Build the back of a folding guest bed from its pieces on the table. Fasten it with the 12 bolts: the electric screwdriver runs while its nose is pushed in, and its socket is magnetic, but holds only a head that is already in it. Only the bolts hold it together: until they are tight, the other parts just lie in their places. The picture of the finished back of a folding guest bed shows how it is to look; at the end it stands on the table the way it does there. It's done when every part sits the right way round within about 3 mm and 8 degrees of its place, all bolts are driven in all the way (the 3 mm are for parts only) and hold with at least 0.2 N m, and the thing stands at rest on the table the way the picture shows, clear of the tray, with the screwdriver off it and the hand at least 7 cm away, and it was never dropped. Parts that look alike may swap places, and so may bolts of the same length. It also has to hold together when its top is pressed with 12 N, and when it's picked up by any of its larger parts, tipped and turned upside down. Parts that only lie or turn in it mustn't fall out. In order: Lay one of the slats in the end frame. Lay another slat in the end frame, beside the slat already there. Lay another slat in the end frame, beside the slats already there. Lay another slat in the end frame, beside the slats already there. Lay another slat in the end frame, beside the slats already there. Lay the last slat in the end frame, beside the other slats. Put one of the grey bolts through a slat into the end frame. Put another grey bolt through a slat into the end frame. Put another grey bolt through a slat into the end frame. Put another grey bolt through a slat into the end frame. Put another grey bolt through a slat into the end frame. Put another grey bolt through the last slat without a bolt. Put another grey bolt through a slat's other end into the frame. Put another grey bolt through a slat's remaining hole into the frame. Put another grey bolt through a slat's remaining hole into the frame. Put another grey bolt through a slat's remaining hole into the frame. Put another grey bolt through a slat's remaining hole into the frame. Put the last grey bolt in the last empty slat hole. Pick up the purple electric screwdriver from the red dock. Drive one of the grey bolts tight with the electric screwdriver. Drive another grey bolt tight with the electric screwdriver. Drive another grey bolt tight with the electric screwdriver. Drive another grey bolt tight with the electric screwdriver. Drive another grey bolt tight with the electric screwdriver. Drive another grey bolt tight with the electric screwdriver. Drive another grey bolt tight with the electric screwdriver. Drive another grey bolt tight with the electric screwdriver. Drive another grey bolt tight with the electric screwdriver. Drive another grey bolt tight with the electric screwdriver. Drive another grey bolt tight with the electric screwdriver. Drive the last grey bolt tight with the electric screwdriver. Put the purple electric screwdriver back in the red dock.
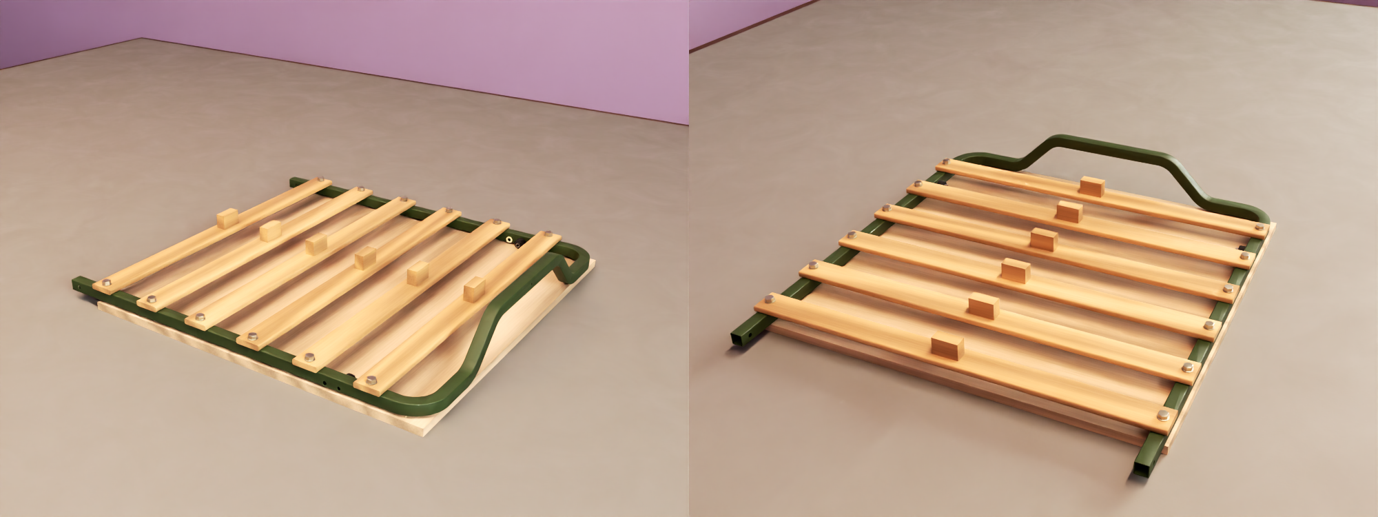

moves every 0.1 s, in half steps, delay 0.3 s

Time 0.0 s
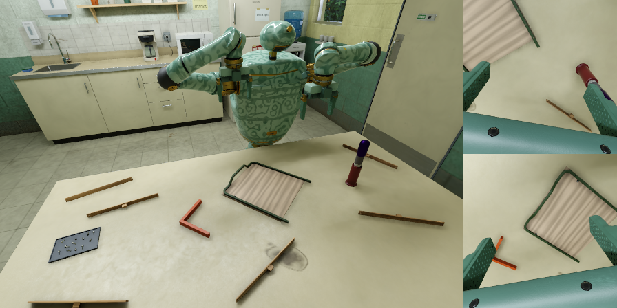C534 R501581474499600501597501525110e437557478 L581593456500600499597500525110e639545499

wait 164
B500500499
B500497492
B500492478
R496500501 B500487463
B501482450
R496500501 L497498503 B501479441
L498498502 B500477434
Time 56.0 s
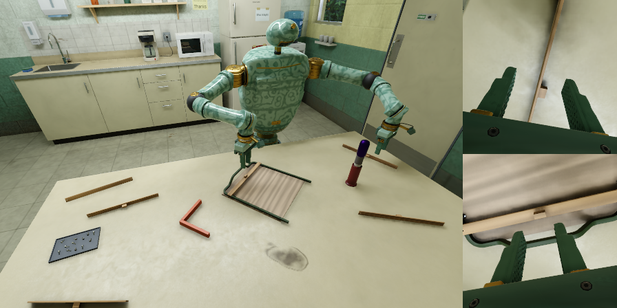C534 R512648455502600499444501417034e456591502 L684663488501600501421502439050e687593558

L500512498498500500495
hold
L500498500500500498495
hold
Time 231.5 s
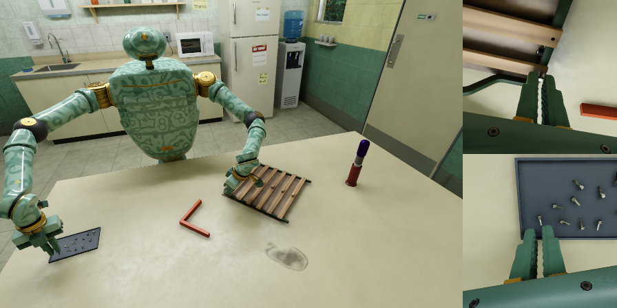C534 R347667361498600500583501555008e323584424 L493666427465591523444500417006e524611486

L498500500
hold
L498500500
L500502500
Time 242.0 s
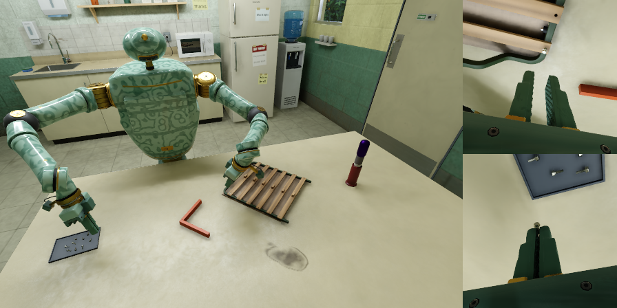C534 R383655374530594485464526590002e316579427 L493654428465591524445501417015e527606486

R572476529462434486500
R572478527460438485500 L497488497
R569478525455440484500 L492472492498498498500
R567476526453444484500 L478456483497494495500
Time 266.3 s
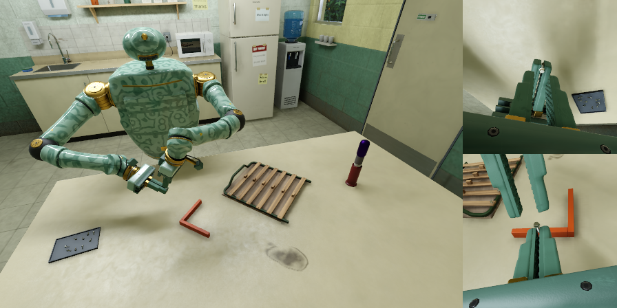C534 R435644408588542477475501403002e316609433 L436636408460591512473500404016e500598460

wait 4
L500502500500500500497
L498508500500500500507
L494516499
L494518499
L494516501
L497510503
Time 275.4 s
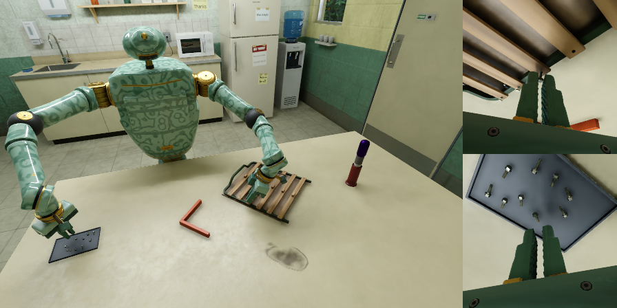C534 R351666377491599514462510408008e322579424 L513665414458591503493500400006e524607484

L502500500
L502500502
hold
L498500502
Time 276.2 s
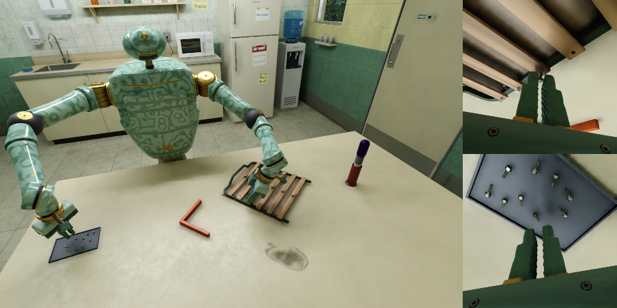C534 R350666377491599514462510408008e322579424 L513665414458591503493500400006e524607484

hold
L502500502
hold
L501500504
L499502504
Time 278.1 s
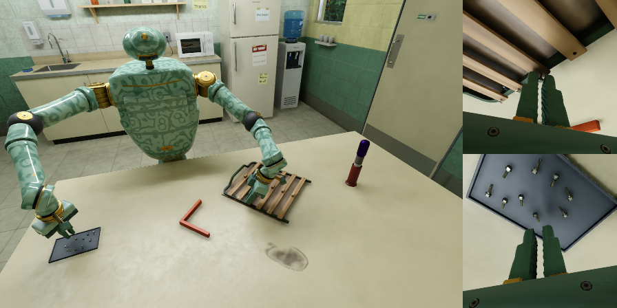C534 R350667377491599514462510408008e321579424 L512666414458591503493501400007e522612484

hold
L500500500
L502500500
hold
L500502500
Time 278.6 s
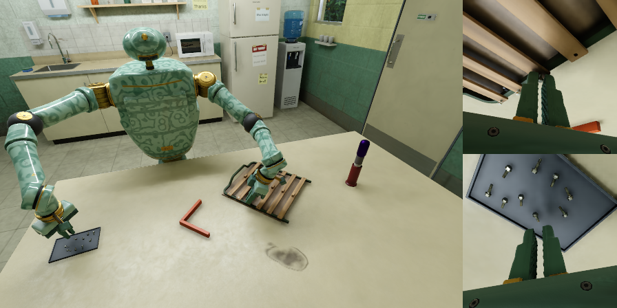C534 R350666377491599514462510408008e321579424 L512666414458591503493500400006e522612484

hold
hold
hold
hold
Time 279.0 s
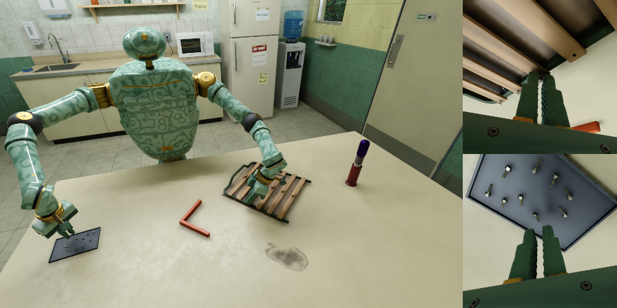C534 R350666377491599514462510408008e321579424 L512667414458591503493500400006e521612483

hold
hold
hold
hold
hold
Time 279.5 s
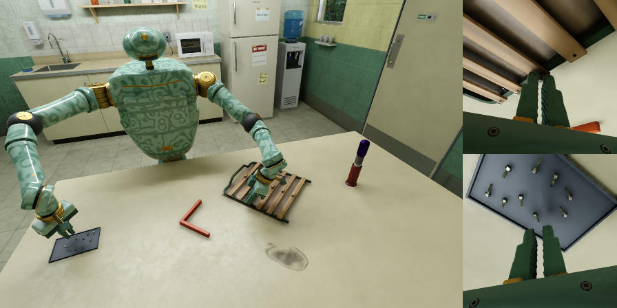C534 R350666377491599514462510408008e321579424 L512667414458591503493500400006e521612483

hold
hold
hold
hold
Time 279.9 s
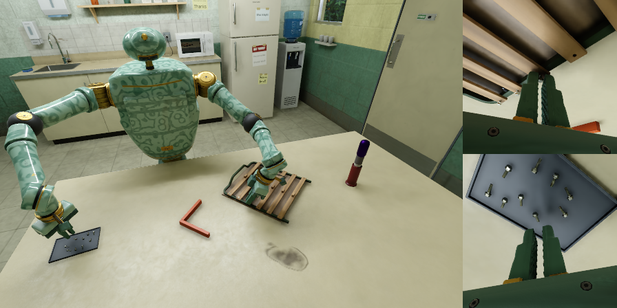C534 R350666377491599514462510408008e321579424 L512667414458591503493500400006e521612483

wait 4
L500498500500500500509
hold
hold
hold
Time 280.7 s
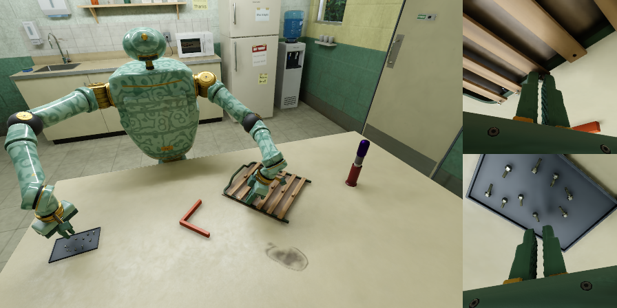C534 R350666377491599514462510408008e321579424 L512667414458591503493500400006e521612483

hold
hold
R500500500
R502508502500496500500 L500494502
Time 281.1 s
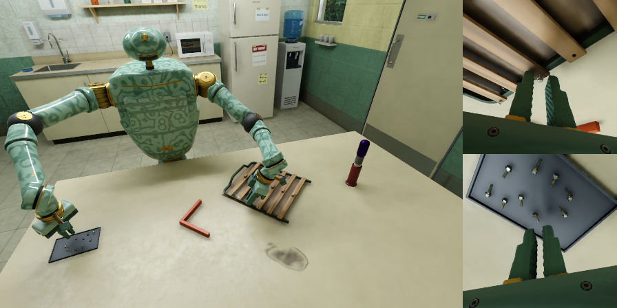C534 R351666377491599514462510408008e321579424 L512666414458591503493500400015e521612483

R505518503500494500500 L500488502
R503520503500494500500 L500470502
R501518504498494498500 L500452502
R498512502 L498452500
R498508502500500500500 L498462500
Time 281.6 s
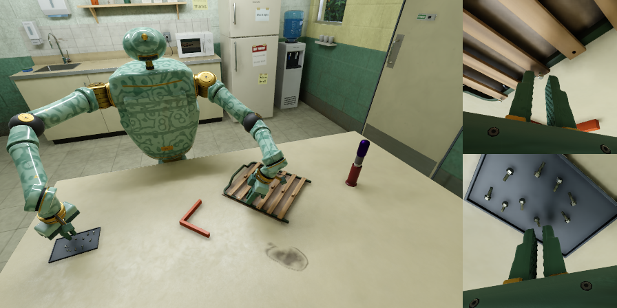C534 R351670377491599514466510407008e322581424 L512663414458591503493500400015e522611484

R502504502 L500480500
R502502502
hold
hold
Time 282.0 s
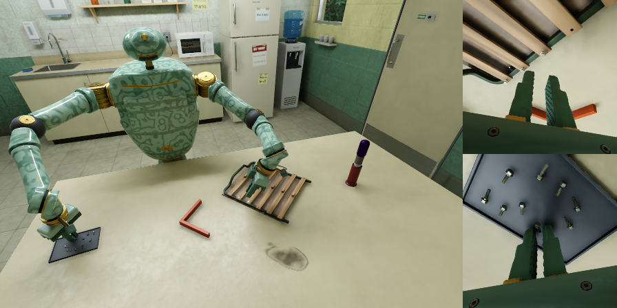C534 R351672378491599514467510406008e322582424 L512655414458591503493500400015e524608484

hold
R500500500500500500497
hold
R498500502500500500497
hold
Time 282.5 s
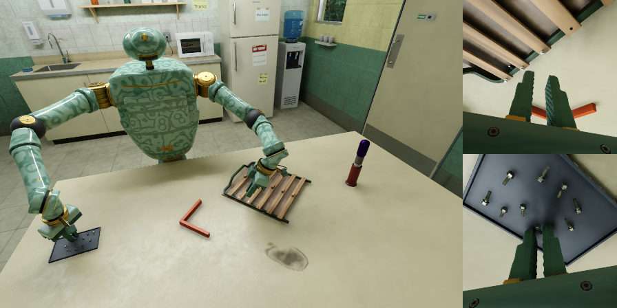C534 R351672378491599514467510406002e323582424 L512655414458591503493500400015e524608484

hold
hold
hold
R500498500500500500508
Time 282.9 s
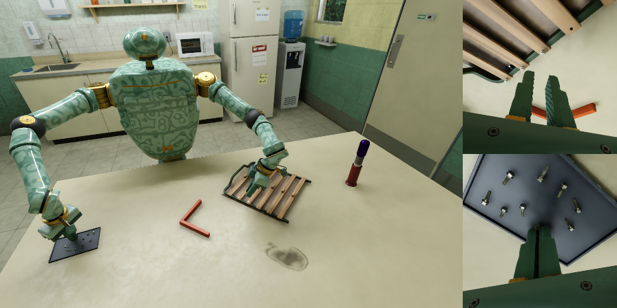C534 R351672378491599514467510406001e322582424 L512655414458591503493500400015e524608484

hold
R500496500 L498496502
R500488500 L498494502
R509476502499498496500 L492486500
R524468507498498490500 L476476495500498498500
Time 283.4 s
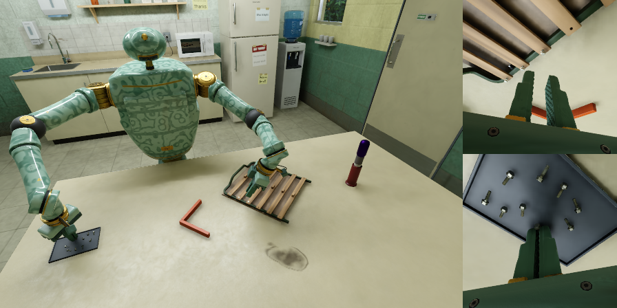C534 R351672378491599514467510406002e322582424 L512655414458591503493500400015e524608484

R550470513497496478500 L453472490
R580478519494492464500 L427478484502496498500
R600486524494490454500 L411482479501494496500
R611486526492490448500e476518512 L406480476499494496500
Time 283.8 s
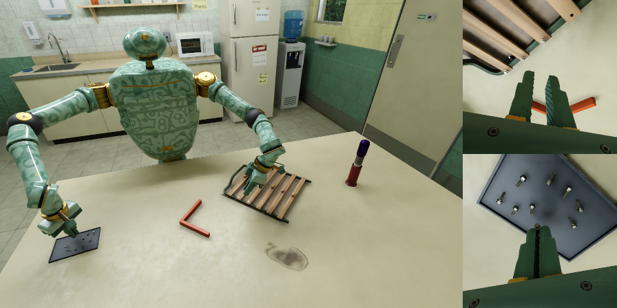C534 R357666379499599512470511405002e319579425 L507651413459591503494500400015e524607484

R612486524490490447500 L402480477499494496500
R610490522490490449500 L401482478501494496500
R610492522492490448500 L400484476501494496500
R610490522492490446500 L400486476499496496500
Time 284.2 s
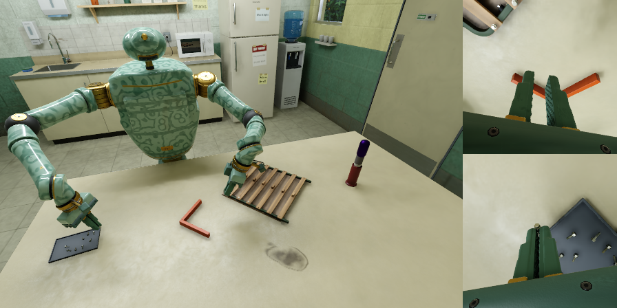C534 R381663384533594507482513403002e315583427 L486647408462592501499500400015e520607478

R610486524492490446500 L402486475499496496500e449502458
R611482526492492446500 L402482477499494496500
R613480526490492447500 L404484477500494498500
R610480524490490447500 L409488480500494498500
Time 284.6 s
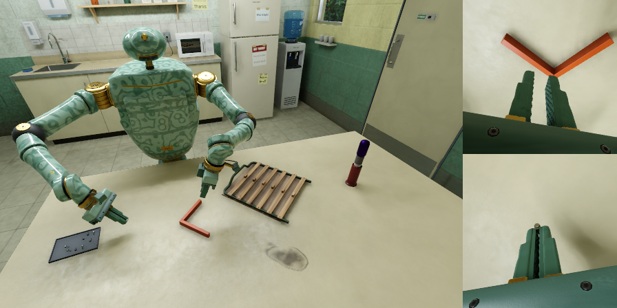C534 R405660389566575506495512401002e316594428 L464644402465594500503501400015e509606468

R602484524491490451500 L423502485500496498500
R588486525492492457500 L444518488500498498500
R565488522495496468500 L464528494
R534494515498498482500 L482526500
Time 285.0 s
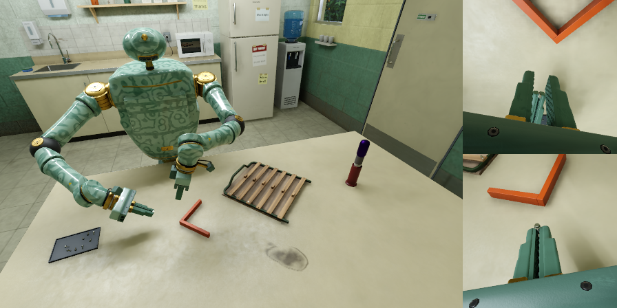C534 R429656394588546508506505400002e323611431 L444642397468595498507501400015e497604460

R514498509498500492500 L492518502498500500500
hold
R500498502 L498500502
hold
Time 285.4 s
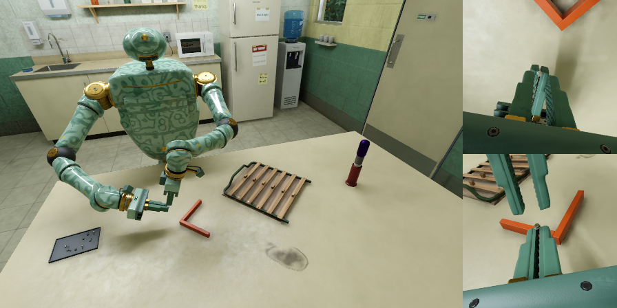C534 R438655397594532509509501400002e328619433 L439648397468595498507500400015e493607459

hold
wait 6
L498502500500500500497
L497508503
L495514503
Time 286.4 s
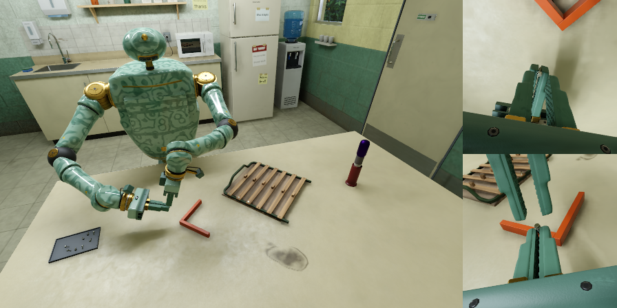C534 R438655397594532509509501400002e328620433 L439648397468595498507500400015e493607460

L494514499
L494510499
hold
hold
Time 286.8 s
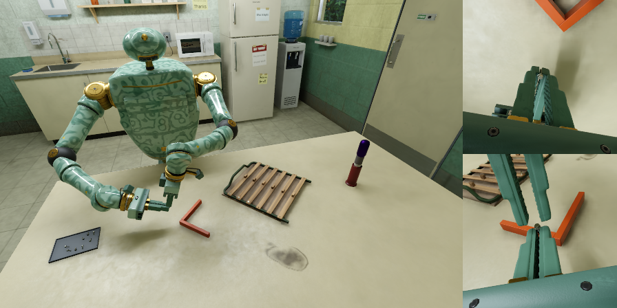C534 R438655397594532509509501400002e328620433 L438650397468595498507500400012e492609460

L500498500
L500498500500500500497
L500498500500500500497
L500500502500500500497
hold
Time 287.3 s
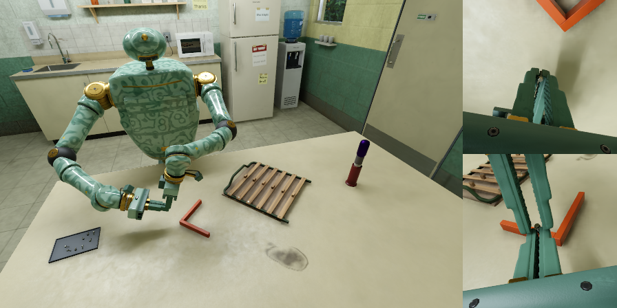C534 R438655397594532509509501400002e328620433 L437651397468595498507500400012e491609460

hold
hold
hold
hold
hold
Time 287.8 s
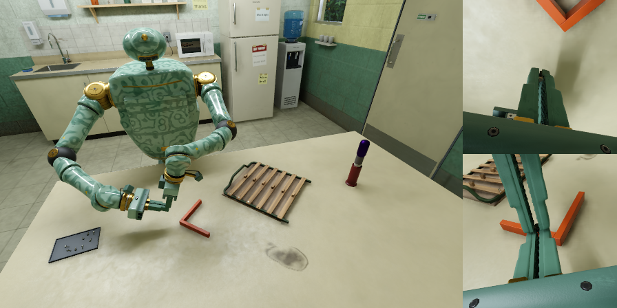C534 R438655397594532508509501400002e328620433 L438651397468595498507500400006e491609460

hold
hold
R500498502500498500515
R500498502500498500507
hold
L498498500
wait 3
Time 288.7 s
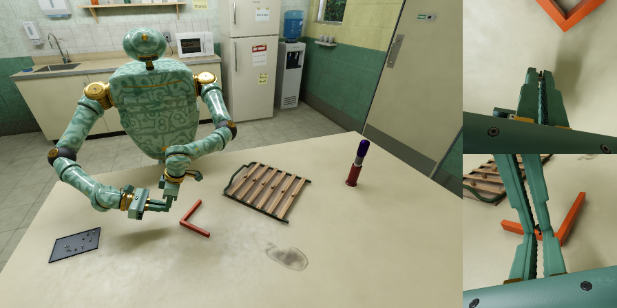C534 R438654397594532509510501400008e329619433 L438651397468595498507500400006e491609460

R494500499
R483500498
R466502495496498501500
R449506493489494505500
R438508488472484511500 L509500502500494500500
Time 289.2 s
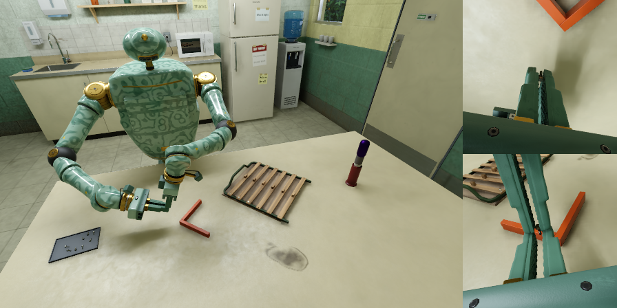C534 R437655397594532509509501400008e328619434 L437651397468595498507500400006e491609460

R434504480453474519500 L524500505500484500500
R433502474440466526500e476446483 L547502508500470500500
R431502475437460529500 L570502509500454500500
R430504473435458529500 L584504510500444500500
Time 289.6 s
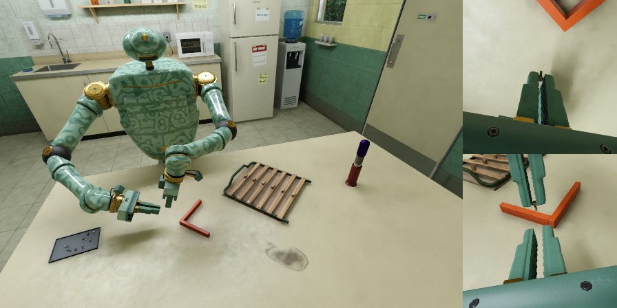C534 R425656394591539511518486403008e321615434 L439651397468595497511500401006e494609461

R429506469435458531500 L588508509500442500500
R429504467440456532500 L591508510500440500500
R431502468442456534500 L589504511500440500500
R432502470444456535500 L591502512500440500500
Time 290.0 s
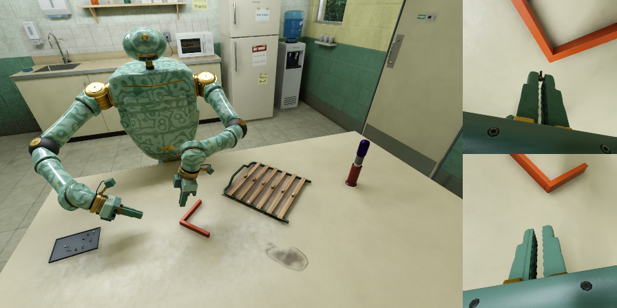C534 R410657389577563511551451429008e316604431 L455652399471595485546500411006e508611470

R429502469447456537500 L593500512500440500500
R427500467451456538500 L591500514500438500500
R426500465453456537500 L589502514500438500500
R426498465456456539500 L589502513500440500500
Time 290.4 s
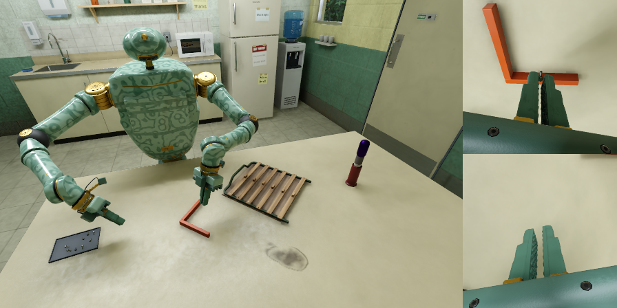C534 R394658382556583501581447475008e312595430 L475653401481594473581500441006e520610480

R426496464460458542500 L591502512502440500500
R432500464466462541500 L595504513502440500500
R441508468472466537500 L600508516500440498500
R458518477480476527500 L592512516500442498500
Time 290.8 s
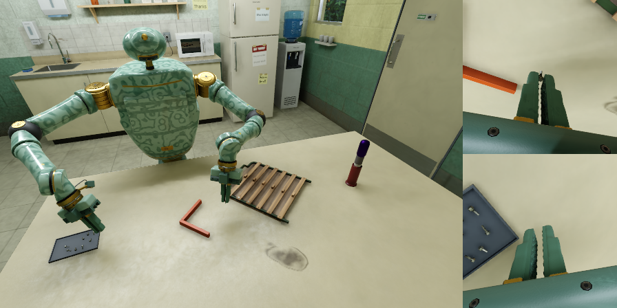C534 R378659374532594485594471520008e309588431 L495654403495594467599500485006e527608488

R478532486489488515500e509502496 L579512515500448500500
R492536494495496507500 L558516509500460500500e503508512
R500526498 L534524505500476500500
R500516500 L515526501500490498500
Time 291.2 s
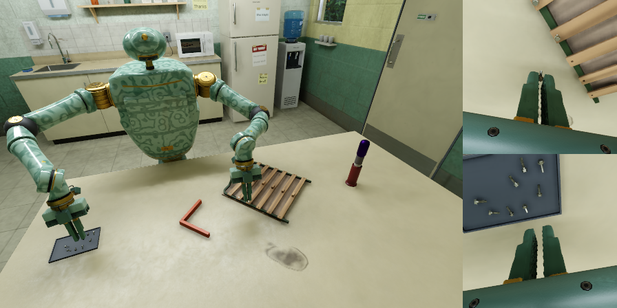C534 R366662368514595473590499543008e309586430 L515656406510595469596500529006e531607493

L504516499
L500508500
hold
hold
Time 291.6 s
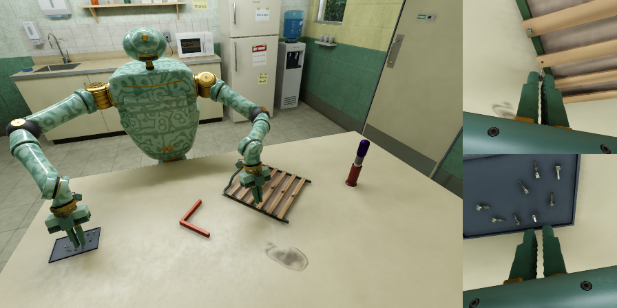C534 R366667367513595472590501544008e311588430 L522661407515594471590500544006e530609493

L498500502
hold
hold
L500498500
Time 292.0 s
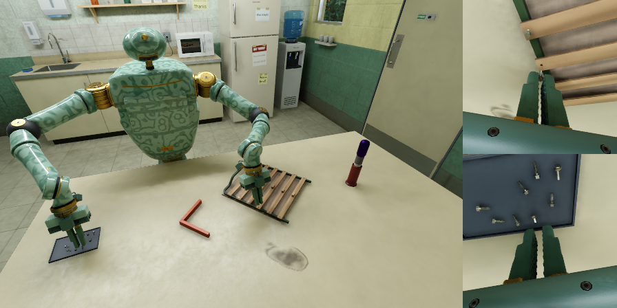C534 R366667367513595472590501544008e311588430 L522662407515594470590500544006e530609494

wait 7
L500500502
L498506502
L498510502
hold
hold
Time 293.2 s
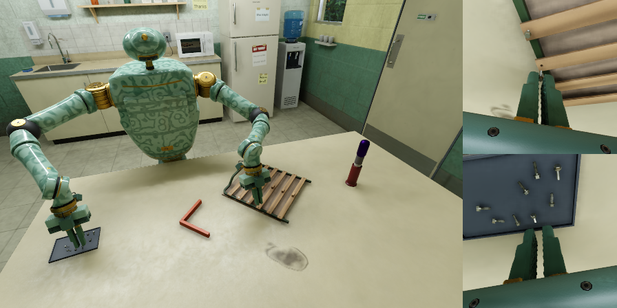C534 R366667367513595472590501544008e311588430 L522662407515594470590500544006e530610494

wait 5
L500500500
L500502500
hold
L500502502
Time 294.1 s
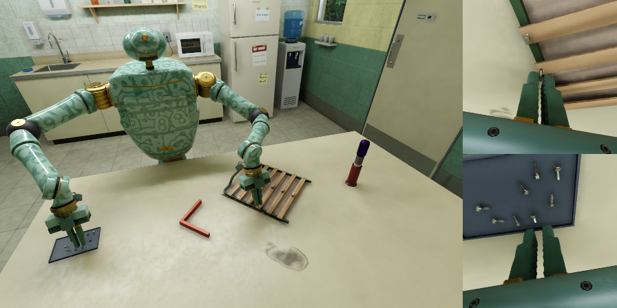C534 R366667367513595472590501544008e311588430 L522663407515594470590500544006e530610494

hold
L498500500
L500500500
L500502500
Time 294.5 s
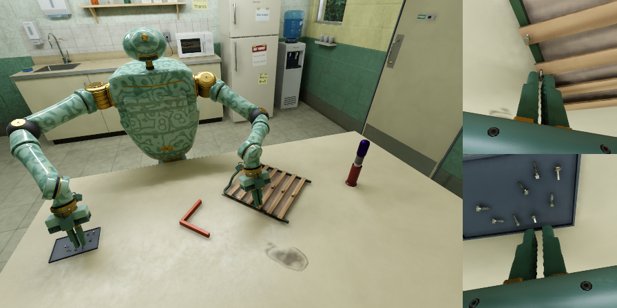C534 R366667367513595472590501544008e311588430 L522664407515594470590500544006e529610494

L500502502
hold
L500500502
L498500502
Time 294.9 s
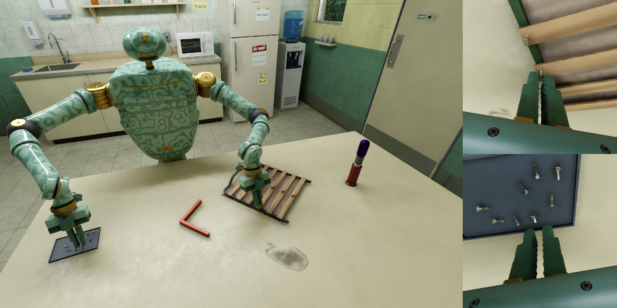C534 R366667367513595472590501544008e311588430 L522665407515594470590500544006e529610494

L498502502
hold
hold
L500500500
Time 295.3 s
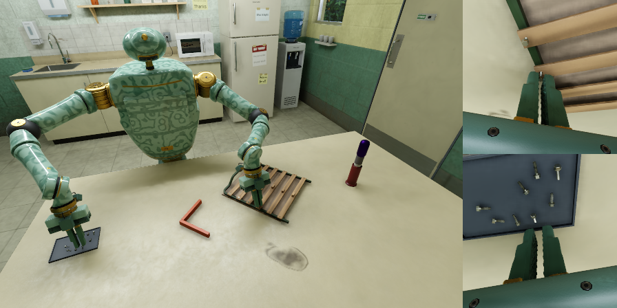C534 R366667367513595472590501544008e311588430 L522665407515594470590500544006e529611494

L500502502
L498502502
hold
L498500500
hold
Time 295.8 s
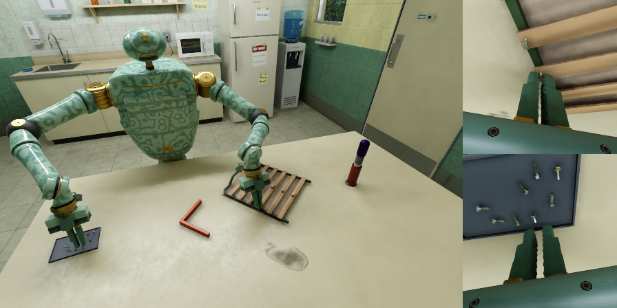C534 R366667367513595472590501544008e311588430 L522666407515594470590500544006e529611494

L500502500
L500502498
hold
L502502500
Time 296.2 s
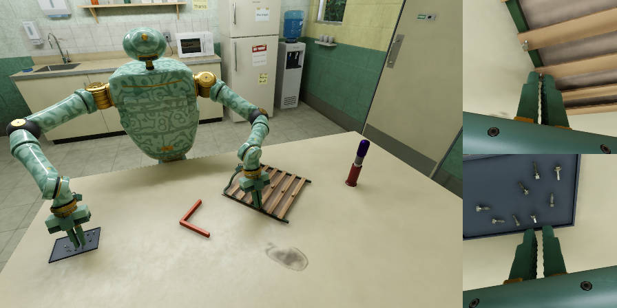C534 R366667367513595472590501544008e311588430 L522666407515594470590500544006e529611494

L504502501
hold
hold
L500500502
